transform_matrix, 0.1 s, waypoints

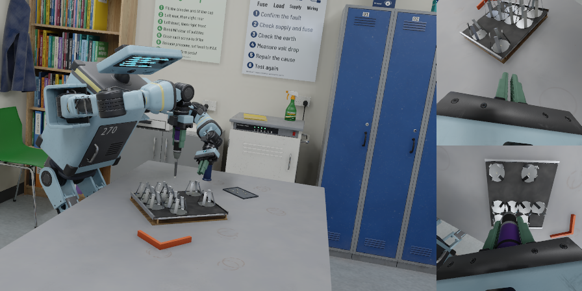R 494 -82 263, 0 1 -100, 93 -36 0, 33. L 459 198 88, 18 -77 -61, -93 6 -35, 7. Base. Camera 1483 -1687 649, -44 88 -20, 88 47 11
right matrix: 0.360 0.933 0.003 0.494 0.933 -0.360 0.007 -0.082 0.007 0.001 -1.000 0.263; gripper: 0.033
left matrix: -0.308 -0.934 0.180 0.459 -0.631 0.059 -0.774 0.198 0.712 -0.351 -0.607 0.088; gripper: 0.007
base: 0.000 0.000 0.000

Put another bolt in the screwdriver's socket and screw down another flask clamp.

right matrix: 0.531 0.847 0.008 0.529 0.847 -0.531 0.000 -0.137 0.005 0.007 -1.000 0.256; gripper: 0.000
left matrix: -0.454 -0.881 0.134 0.500 -0.767 0.310 -0.562 0.231 0.454 -0.358 -0.816 0.075; gripper: 0.009
